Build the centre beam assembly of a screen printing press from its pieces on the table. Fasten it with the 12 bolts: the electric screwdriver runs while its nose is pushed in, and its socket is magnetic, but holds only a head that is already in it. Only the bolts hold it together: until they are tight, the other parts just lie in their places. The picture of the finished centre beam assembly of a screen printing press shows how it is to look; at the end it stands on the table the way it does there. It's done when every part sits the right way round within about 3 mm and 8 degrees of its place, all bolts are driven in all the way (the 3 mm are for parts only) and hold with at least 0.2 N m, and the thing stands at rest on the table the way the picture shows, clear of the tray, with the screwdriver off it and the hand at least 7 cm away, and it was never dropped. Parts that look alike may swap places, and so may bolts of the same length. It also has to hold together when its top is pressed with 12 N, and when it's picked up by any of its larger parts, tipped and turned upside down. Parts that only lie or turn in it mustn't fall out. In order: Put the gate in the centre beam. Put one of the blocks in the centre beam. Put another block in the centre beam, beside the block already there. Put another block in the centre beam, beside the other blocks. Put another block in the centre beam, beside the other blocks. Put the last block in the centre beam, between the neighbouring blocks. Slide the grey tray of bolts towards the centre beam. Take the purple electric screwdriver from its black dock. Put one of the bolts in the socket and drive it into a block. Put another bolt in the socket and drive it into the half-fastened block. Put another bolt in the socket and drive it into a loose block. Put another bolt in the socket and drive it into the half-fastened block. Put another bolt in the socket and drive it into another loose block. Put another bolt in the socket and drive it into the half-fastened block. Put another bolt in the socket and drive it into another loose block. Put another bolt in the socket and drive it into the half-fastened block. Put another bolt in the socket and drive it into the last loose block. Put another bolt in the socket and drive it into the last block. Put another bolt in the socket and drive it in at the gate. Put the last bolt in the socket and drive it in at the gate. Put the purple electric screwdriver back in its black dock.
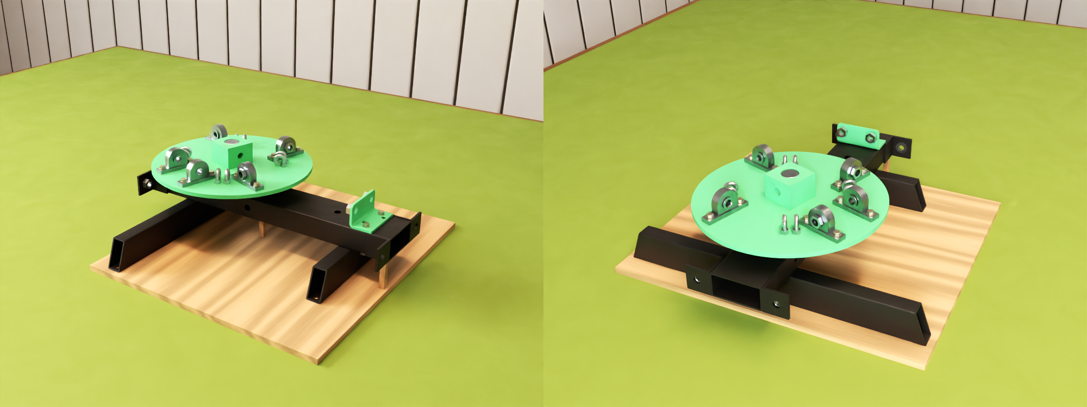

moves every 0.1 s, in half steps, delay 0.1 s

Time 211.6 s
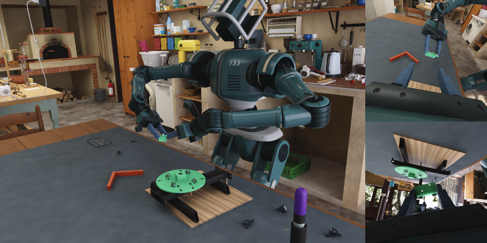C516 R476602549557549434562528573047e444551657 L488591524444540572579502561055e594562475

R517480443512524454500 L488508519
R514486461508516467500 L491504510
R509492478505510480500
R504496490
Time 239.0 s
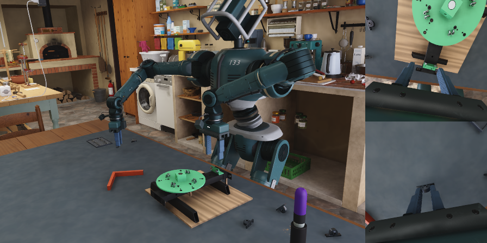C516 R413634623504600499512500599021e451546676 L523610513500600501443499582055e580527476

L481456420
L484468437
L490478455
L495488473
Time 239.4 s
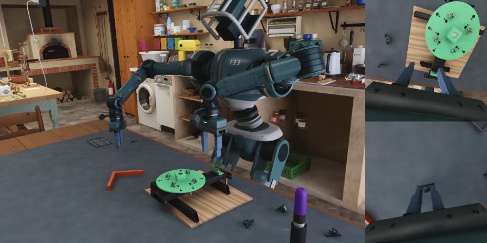C516 R413634623504600499512500599021e451546676 L519602498500600501443499582055e587525476

L497494489
hold
hold
hold
hold
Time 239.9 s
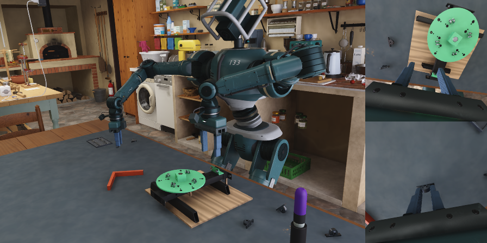C516 R413634623504600499512500599021e451546676 L518600496500600501443499582055e588525476

hold
B500503500
B500509500
B500516500
R501498499501500501500 B500521500
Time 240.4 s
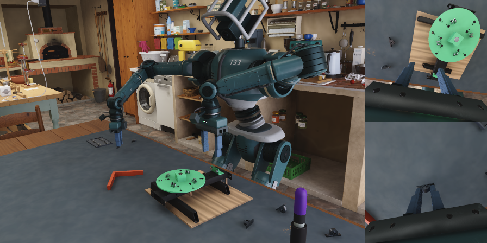C516 R414634622504600499512500599021e452546675 L520600494500600501443499582055e588525475

B500526500
B500530500
B500533500
B500535500
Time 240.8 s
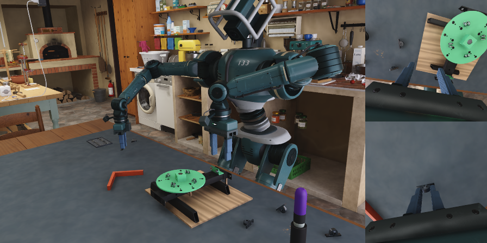C516 R421634613503600500512500599021e458545667 L527600485500600501443499582055e595525467

B500537500
B500537500
B500536500
B500534500
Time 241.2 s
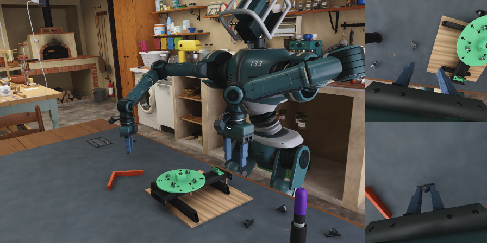C516 R431634601503600500512500599021e468545655 L537601473500600501443499582055e605525455

B500532500
B500528500
B500523500
B500517500
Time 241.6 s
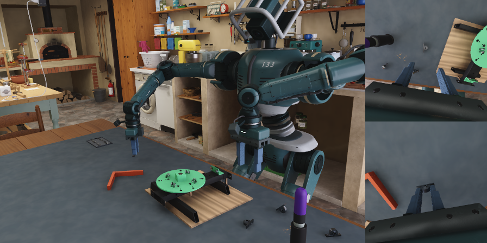C516 R439634591503600500512500599021e476545645 L545601463500600501443499582055e613525445

B500512500
hold
hold
hold
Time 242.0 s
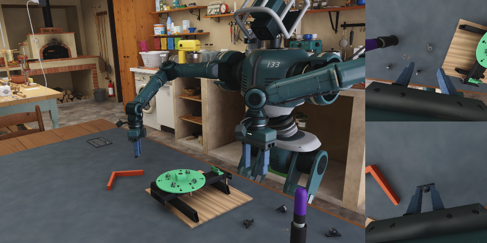C516 R442634587503600500512500599021e480545640 L548601460500600501443499582055e617525440

hold
hold
hold
hold
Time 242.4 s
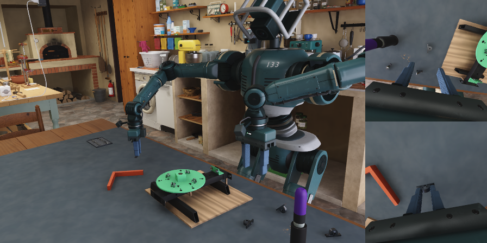C516 R442634588503600500512500599021e480545641 L547600460500600501443499582055e616525441

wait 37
R500498500 L500502500500502500504
R500492500 L500508500500510500500
R500484500 L499518499500520500500
R501472499 L497532497500538500500
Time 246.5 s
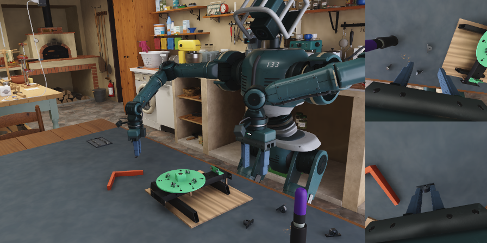C516 R442633588503600500512500599021e480545641 L547601460500600501446499584059e616525440

R501460496500496500500 L496546496500556500500
R508448488500490500500 L495558493500572500500
R516438477500480500500 L497566494500582500500e483528495
R528436463501468499500 L497568494500586500500
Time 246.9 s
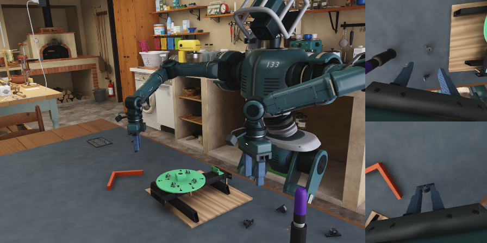C516 R442625587503600500509500600021e481544643 L547610459501600501480499598059e614530440

R539438449501458499500 L498568493500586500500
R551448435500452500500 L498570496500580500500
R558460425499448499500 L498568496500570500500
R560478422500446497500 L498562496501552501500e483524501
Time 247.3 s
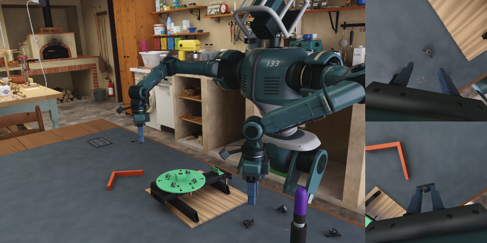C516 R450612577503600501481500598021e480540641 L546625458502600500540499592059e610537439

R561492418501444499500 L500556497501538501500
R564500415500446500500 L500540500499520501500
R564502415499446499500e478490429 L501526501
R567500412499446499500 L499512501
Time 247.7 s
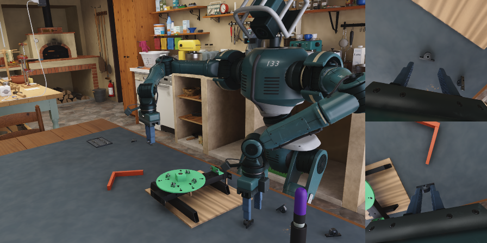C516 R461610560503600503445499583021e475538630 L546636457502600500565499576059e607541439

R568498411499446499500 L500506500
R567498412499446499500
R567502415499446499500 L500500500
R564500415500446500500e499494407
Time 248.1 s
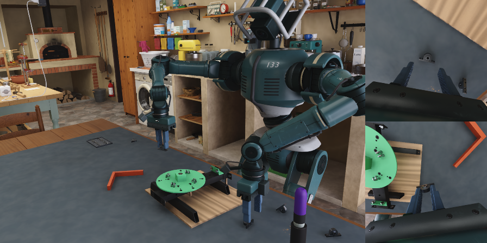C516 R475610541503600503416500555021e472537612 L546638457501600500565499576059e606543439

R566500414500446500500
R564498415499446499500
R567502418499446499500
R566504419497446500500
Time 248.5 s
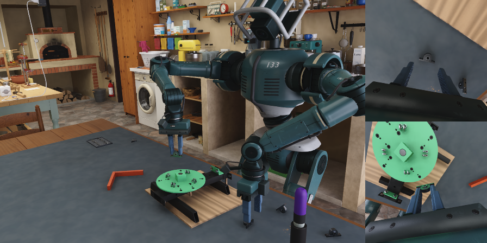C516 R488610522502600504402501518021e472537592 L546638457501600500565499576059e606543439

R563508419497450500500
R552514431499458499500
R539522446500466500500e526510439
R523526466499478501500
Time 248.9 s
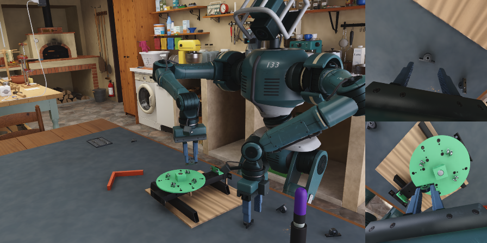C516 R500612505501600504402501482021e477539574 L546638457501600500565499576059e606543439

R512526481499488501500
R507522493
R503516497
R500508500
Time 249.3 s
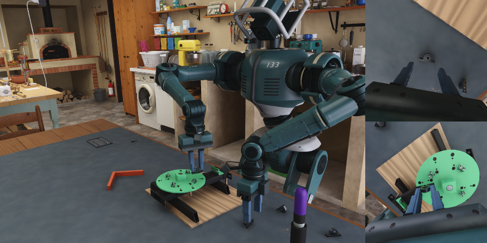C516 R504617500500600504404501471021e480542567 L546638457501600500565499576059e606543439

hold
R500500500
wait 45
L500502500
R500502500 L500508500
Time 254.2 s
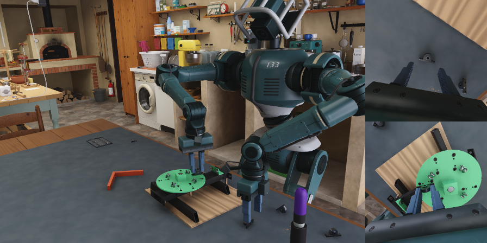C516 R504618500500600504404501472021e480542567 L546638457501600500565499576059e606543439

R501506499 L500516500500502500500
R501510499 L501524501
R500514497 L501530501
R499516499 L501528499
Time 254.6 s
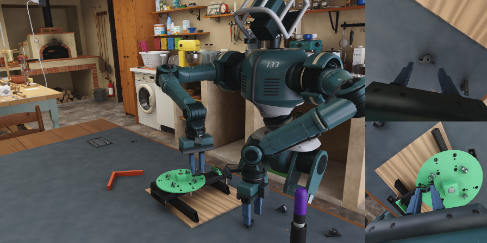C516 R504619500500600504404501472021e480543567 L546641458501600500565499576059e606545439

R500516500 L501522499
R500512500 L500514500501500501500e503516500
R500508500 L501508501
R500506500 L501504499
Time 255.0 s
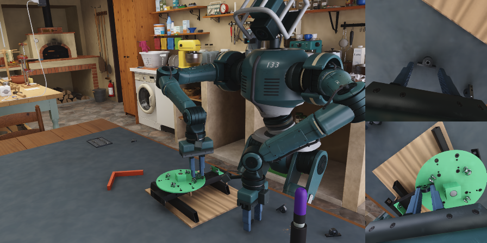C516 R504622500500600504404501472021e481545566 L546646458501600500565499576059e605548440

hold
hold
L500500500500500500460
L500500500500500500460
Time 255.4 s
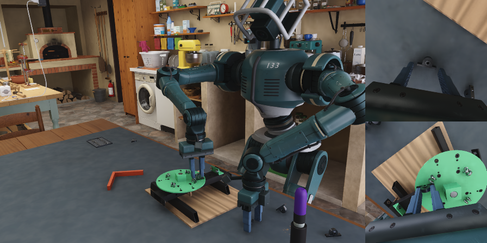C516 R504623500499600503404500472021e481545566 L546646457501600500565499576059e605548439

L500500500500500500460
L500500500500500500460
L500500500500500500490
L500500500500500500490
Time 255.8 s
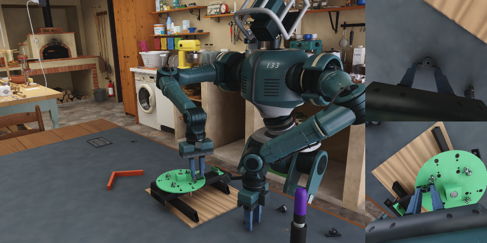C516 R504623500499600503404500472021e481545566 L546646457501600500565499576043e605548439

L500500500500500500490
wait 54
R501502501500500500515
R501502501500500500508
R500502500
hold
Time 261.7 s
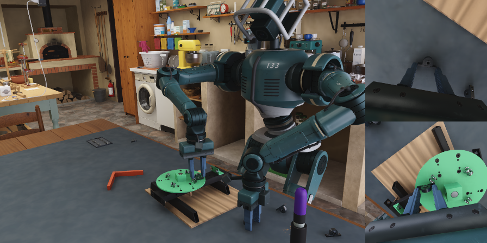C516 R504623500499600503404500472029e481545566 L546646457501600500565499576043e605548439

hold
R500496500 L500496500
R500492500 L500490500
R501482499 L499476501
R500470497500500500504 L497464503
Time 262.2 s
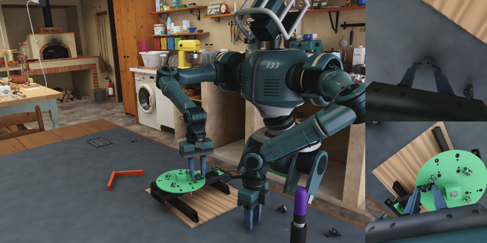C516 R504622500499600503404500472029e481545566 L546645457501600500565499576043e606548439

R499458499499500499500 L493450507504500501500
R500450500497498497500 L488436513509502505500
R499446504491494495497 L480426522513504512500
R496448507485490489500 L473420530518506516500
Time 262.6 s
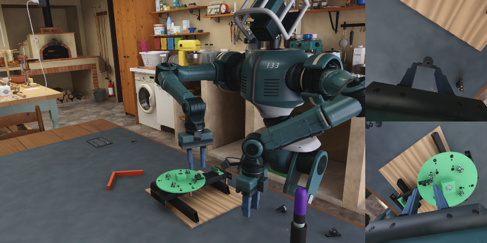C516 R504613500501600502404501471033e480541568 L544633459498600504566498575043e609544439

R492448512477488484500 L465414538523508519500
R492450515471484479500 L457412547528510523500
R491452519464480478500 L450426555528510526500
R488454519462478476500e476516600 L443444562527508527500
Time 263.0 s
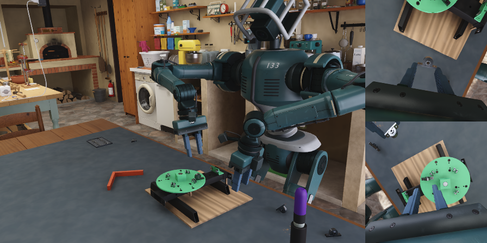C516 R503602502513598484408506461030e475539581 L537615468484596522571496570043e615540438

R485452522458478478500 L435462571528508528500e480512501
R487452520458480478500 L430472577528510528500
R491456516459482479500 L430474577527508527500
R496468510464484483500 L435476574525506526500
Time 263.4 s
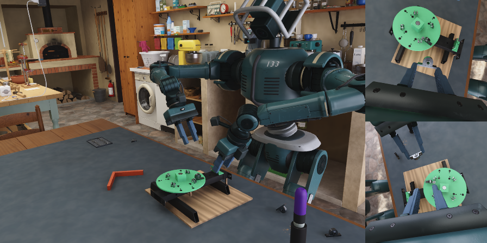C516 R500592506532586460417506445030e471542602 L523608483468585542576497565043e612542438

R501482501473488488500 L445474561521506522500
R507498493480492492500 L458478549516504518500
R511512485488496495500 L473486530510502512500
R515520484 L485492516506502508500
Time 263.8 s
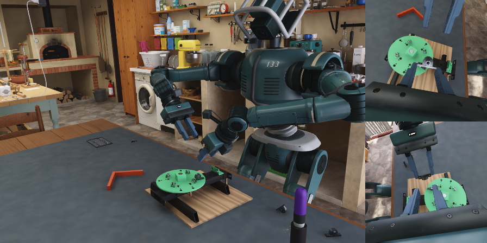C516 R501590506542574447421501438030e471549611 L513603495459573554579499562043e605548440

R512518487 L495496506
R508512491
R503508497500500500500 L500500500
R501504499
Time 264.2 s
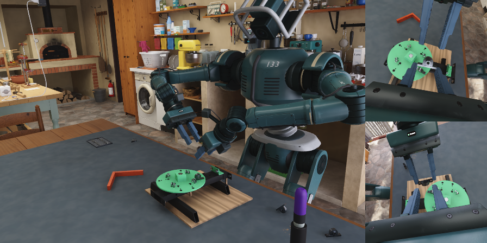C516 R503593503543573447422501438030e471551608 L511602497457571555579500561043e604549440

hold
L500500500
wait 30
R503504497
R505508494
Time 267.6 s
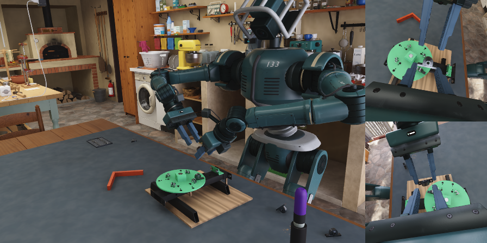C516 R503593503543573447422501438030e471551608 L511602497457572555579500561043e604549440

R509514490500498497500
R512518487
R512518487
R511516488
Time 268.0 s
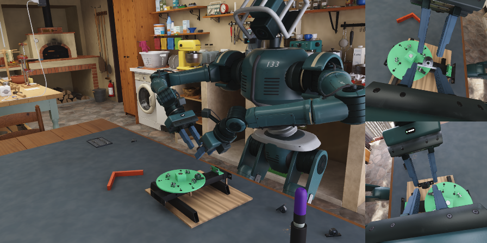C516 R505596501544573447422502437030e471553606 L511602497457572555579500561043e604549440

R509514490
R505512491
R505508494
hold
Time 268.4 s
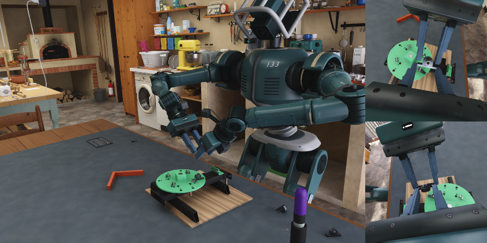C516 R506599499544573447422502437030e471554603 L511602497457572555579500561043e604549440

hold
R500500500500500500470
hold
hold
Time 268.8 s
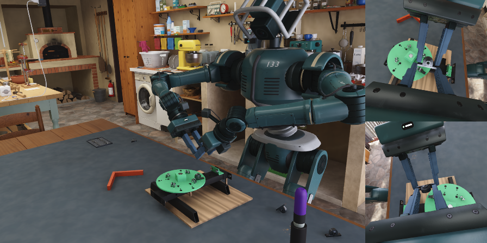C516 R507599499544573447422502437025e471555603 L511602497457572555579500561043e604549440

hold
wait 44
L500500500500500500517
hold
hold
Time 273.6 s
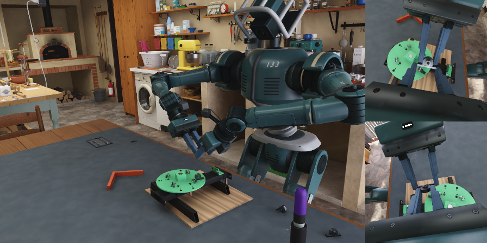C516 R507599499544573447422502437021e471554603 L511602497457572555579500561043e604549440

hold
hold
L501498499
R500498500 L503496497
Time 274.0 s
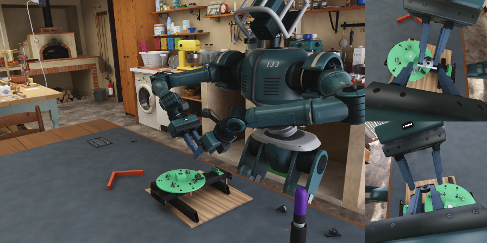C516 R507599499544573447422502437021e471555603 L511602497457572555579500561060e604549440

R496494504499498501500 L504492493
R492490509500498503500 L508484488500500500467
R486490512500492508500 L516478482
R482494516502486515500 L526474475
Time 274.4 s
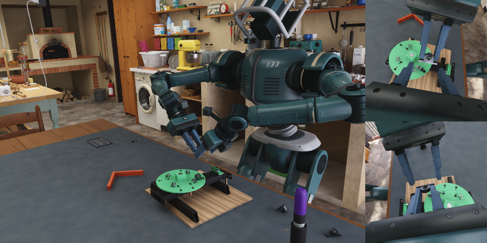C516 R506598500544573448423500436021e471554604 L513600495457572555579500561054e606548439

R480504519504478525500 L538480470497500497500
R477514522504468537500 L552490469494500495500e552480493
R475520521508460542500 L567506472491498492500
R475526521509456543500 L581520474490498491500
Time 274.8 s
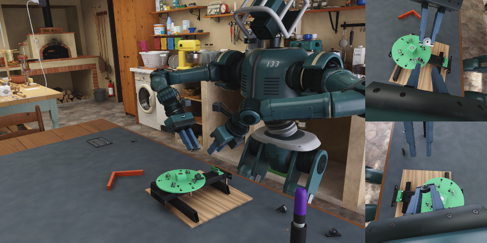C516 R502599504536583457438487423021e471551603 L522596489459574553579500561027e614545438

R477528519512452543500 L589530473488500489500
R477526519513450542500 L597534474487500488500
R477524519516450539500 L597536474485500487500
R475526518516448536500 L598536473485498487500
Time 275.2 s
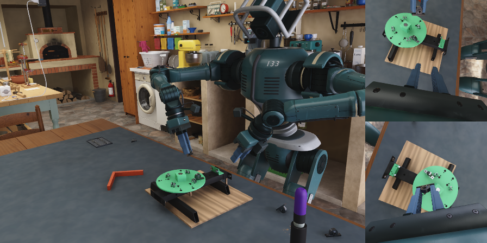C516 R497604507521595475474481405021e471547597 L541603483464582545578500562027e630544438

R475526518517448532500 L594540472485498487500
R475526518520450529500 L589548473485500487500
R478528515518458525500 L584558476485500487500
R484532512515468516500 L577564478485498487500
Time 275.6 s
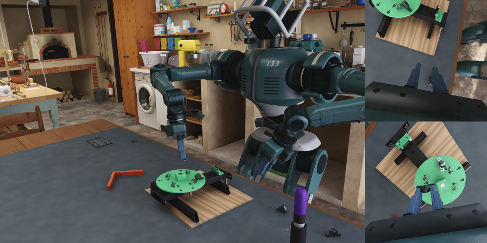C516 R493610511504600493514492401021e472544589 L560612477472589536578500563027e646545442

R489532509510478509500 L566568482487498488500
R493530505506488505500 L552572488488500489500
R499524501 L535564494491500492500
R500518500 L520552499
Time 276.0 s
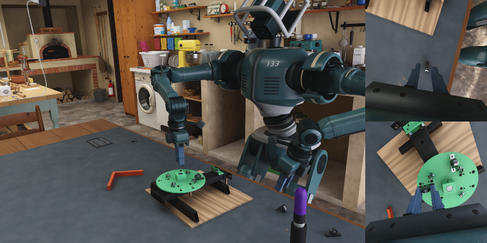C516 R491616512498600500528500404021e473545585 L573626474479594527577499564027e654547446

R500508500499500501500 L509536502496500499500
L502524504
R501500501 L500514503
hold
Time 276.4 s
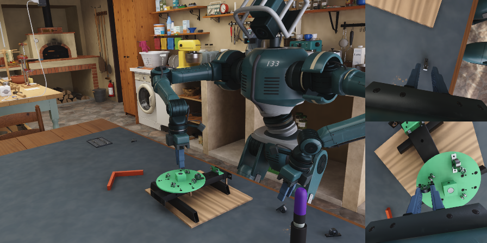C516 R491618512497600499528500404021e473546585 L575633474480595525577500564027e653549445

R500500500 L499500499
hold
hold
L500500500
hold
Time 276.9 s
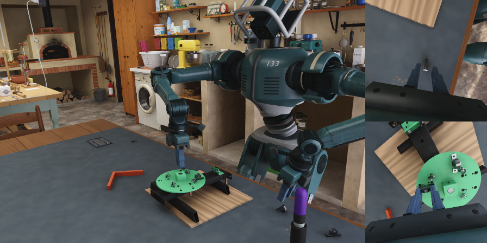C516 R491618512498600499528500404021e473547585 L575634474480595525577500564027e652550445

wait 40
L500502500
R500504500 L499508501
R499506499 L499516504501498499500
R499512499500498500500 L497522506e481502491
R499516499e500502497 L496526507
